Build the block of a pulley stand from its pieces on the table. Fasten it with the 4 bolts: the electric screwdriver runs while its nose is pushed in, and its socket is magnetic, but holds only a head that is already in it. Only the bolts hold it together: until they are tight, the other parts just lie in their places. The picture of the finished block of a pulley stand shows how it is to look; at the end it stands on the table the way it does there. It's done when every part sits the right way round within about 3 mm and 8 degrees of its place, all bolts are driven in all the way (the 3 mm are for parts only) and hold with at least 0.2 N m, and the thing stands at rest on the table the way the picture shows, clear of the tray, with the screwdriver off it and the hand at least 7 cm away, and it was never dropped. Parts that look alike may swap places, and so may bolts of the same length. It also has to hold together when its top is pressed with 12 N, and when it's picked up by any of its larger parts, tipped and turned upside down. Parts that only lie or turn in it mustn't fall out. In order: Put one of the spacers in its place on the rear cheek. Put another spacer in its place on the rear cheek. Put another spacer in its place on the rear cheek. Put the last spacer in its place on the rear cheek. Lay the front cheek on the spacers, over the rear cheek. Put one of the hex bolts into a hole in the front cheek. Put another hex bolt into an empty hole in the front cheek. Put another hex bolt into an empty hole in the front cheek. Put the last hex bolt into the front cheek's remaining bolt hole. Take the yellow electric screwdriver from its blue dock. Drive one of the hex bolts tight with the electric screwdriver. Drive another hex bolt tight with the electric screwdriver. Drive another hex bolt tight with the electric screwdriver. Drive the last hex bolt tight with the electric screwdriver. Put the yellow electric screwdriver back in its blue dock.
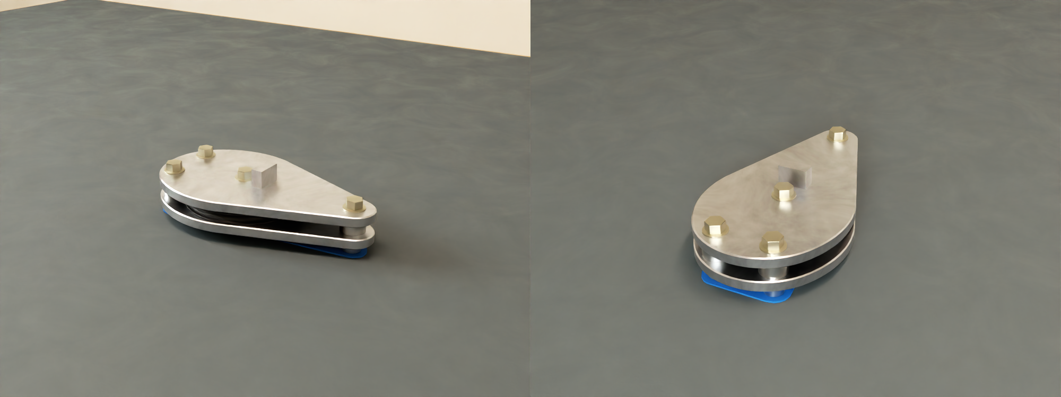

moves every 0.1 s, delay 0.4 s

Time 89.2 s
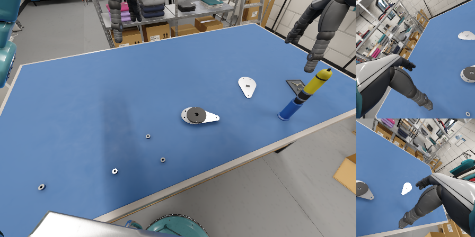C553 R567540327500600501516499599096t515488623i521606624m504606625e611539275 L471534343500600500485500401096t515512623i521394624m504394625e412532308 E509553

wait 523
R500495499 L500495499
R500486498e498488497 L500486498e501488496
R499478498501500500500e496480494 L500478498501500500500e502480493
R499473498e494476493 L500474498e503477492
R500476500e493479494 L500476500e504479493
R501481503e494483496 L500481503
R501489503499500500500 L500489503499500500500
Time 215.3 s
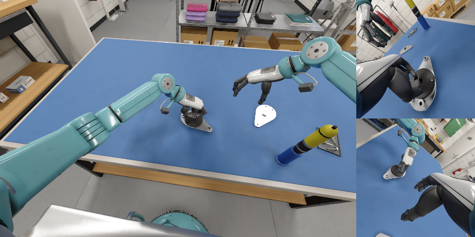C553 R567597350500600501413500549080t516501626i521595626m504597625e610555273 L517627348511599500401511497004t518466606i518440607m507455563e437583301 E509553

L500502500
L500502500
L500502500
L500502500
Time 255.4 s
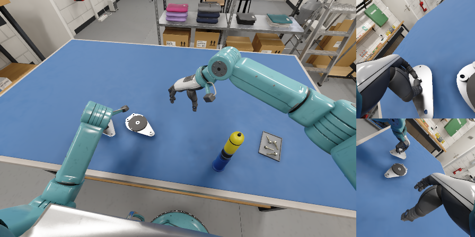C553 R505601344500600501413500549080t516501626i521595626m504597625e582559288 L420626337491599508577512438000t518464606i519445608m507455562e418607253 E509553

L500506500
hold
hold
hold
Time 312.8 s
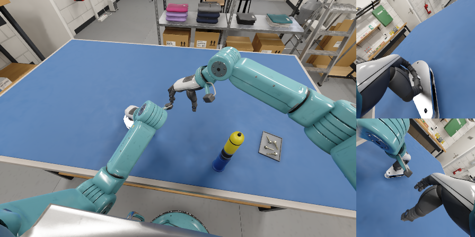C553 R505601343500600501413499549080t516501626i521595626m504597625e582559288 L457625339491599514582515444000t519464606i520445609m507455563e442608262 E509553

hold
hold
hold
hold
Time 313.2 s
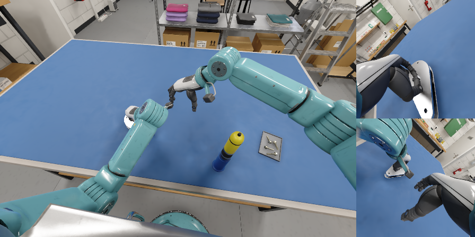C553 R505601343500600501413499549080t516501626i521595626m504597625e582559288 L458625339491599510583513446000t519464606i520445609m507455563e444608263 E509553

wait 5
Lt503492496
hold
hold
hold
Lt501492496
hold
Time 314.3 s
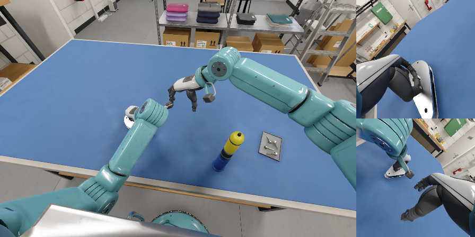C553 R505601343500600501413499549080t516501626i521595626m504597625e582559288 L458625338491599510583513446000t519464606i520445608m507455563e444608264 E509553

hold
hold
hold
hold
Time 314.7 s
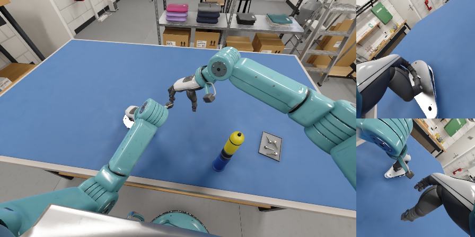C553 R505601343500600501413499549080t516501626i521595626m504597625e582559288 L458625338491599510583513446000t520464606i520445608m507455563e444608264 E509553

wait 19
Lt500492496
hold
hold
Lt501492496
hold
hold
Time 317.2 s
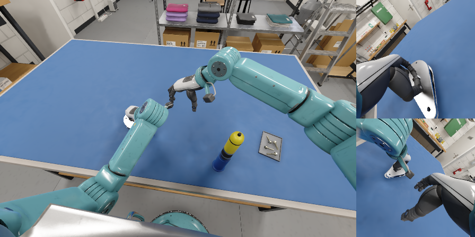C553 R505601343500600501413499549080t516501626i521595626m504597625e582559288 L458625338491599510583513446000t519464606i520445608m507455563e444608264 E509553

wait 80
Li500507496
hold
hold
hold
hold
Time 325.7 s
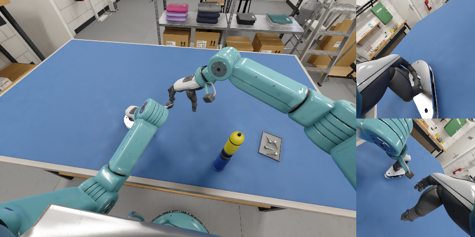C553 R505601343500600501413499549080t516501626i521595626m504597625e582559288 L458625338491599510583513446000t519464606i520445608m507455563e444608264 E509553

hold
hold
hold
Lt501492495
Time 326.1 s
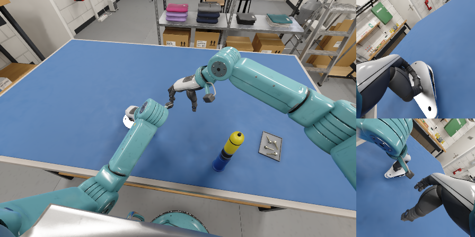C553 R505601343500600501413499549080t516501626i521595626m504597625e582559288 L458625338491599510583513446000t519464606i519445609m507455563e444608264 E509553

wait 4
L500501500
L500502500
L500503500t500492495
L500503500
L500502500
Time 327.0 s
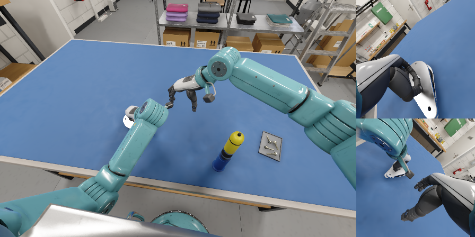C553 R505601343500600501413499549080t516501626i521595626m504597625e582559288 L458625338491599510583513446000t519464606i519445608m507455563e444608264 E509553

hold
hold
hold
hold
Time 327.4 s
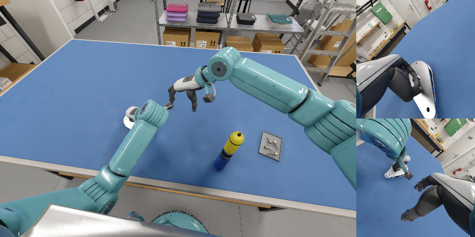C553 R505601343500600501413499549080t516501626i521595626m504597625e582559288 L458627338491599510583513446000t518464606i519445608m507455563e444608263 E509553

hold
hold
hold
hold
hold
hold
hold
hold
hold
hold
hold
hold
hold
Lt500492496
hold
hold
hold
hold
hold
hold
hold
hold
hold
Li502508495
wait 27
L500500500
L499498500
L499496500
L500495500
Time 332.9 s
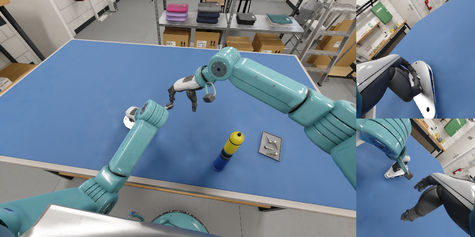C553 R505601343500600501413499549080t516501626i521595626m504597625e582559288 L458627338491599510583513446000t518464606i520445608m507455563e444608263 E509553

L500495500
hold
hold
hold
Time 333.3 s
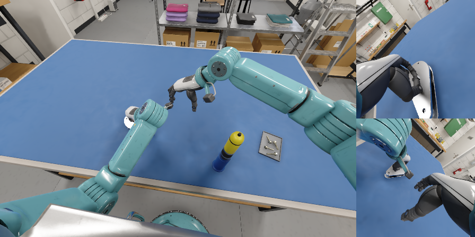C553 R505601343500600501413499549080t516501626i521595626m504597625e582559288 L457626338491599510583513446000t518463605i520445609m507455563e444608263 E509553

hold
hold
Lt501493496
hold
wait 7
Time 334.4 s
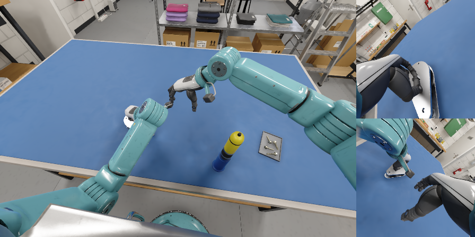C553 R505601343500600501413499549080t516501626i521595626m504597625e582559288 L457625338491599510583513446000t518463605i520445609m507455563e444608264 E509553

hold
hold
hold
Lt502493497
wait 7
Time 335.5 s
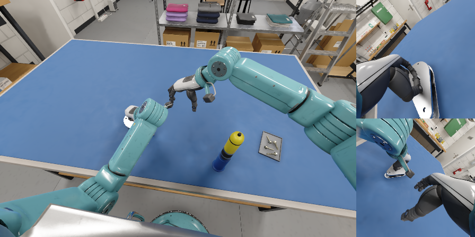C553 R505601343500600501413499549080t516501626i521595626m504597625e582559288 L457625338491599510583513446000t518463605i520445609m507455563e444608264 E509553

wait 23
Li501508494
hold
hold
hold
hold
hold
hold
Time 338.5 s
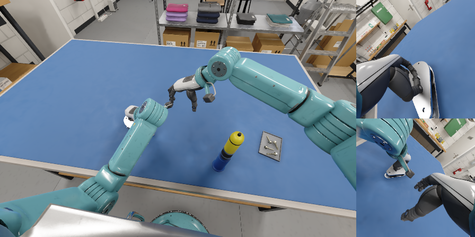C553 R505601343500600501413499549080t516501626i521595626m504597625e582559288 L457625338491599510583513446000t519463605i521445609m507455563e444608264 E509553

Li500509494
hold
hold
hold
hold
hold
Lt502493497
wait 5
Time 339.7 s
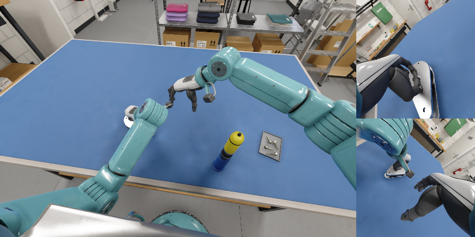C553 R505601343500600501413499549080t516501626i521595626m504597625e582559288 L457625338491599510583513446000t519463606i521445609m507455563e444608264 E509553

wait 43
Lt502493497
hold
hold
hold
hold
hold
hold
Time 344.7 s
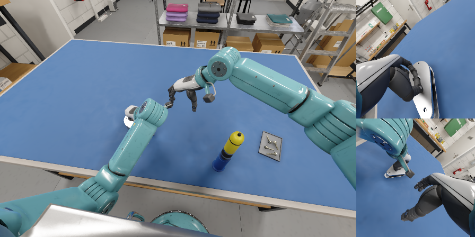C553 R505601343500600501413499549080t516501626i521595626m504597625e582559288 L457625338491599510583513446000t519463606i521446609m507455563e444608264 E509553

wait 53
Li499508494
hold
Lt502492496
Li501507496
hold
hold
